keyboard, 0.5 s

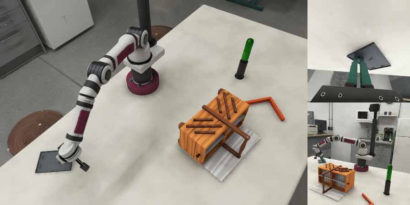R -422 902 462, -43 83 37, -65 0 -76, 6. Camera 921, -5 78 63, 100 6 0

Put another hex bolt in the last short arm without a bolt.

> d1 r7 s1 x3
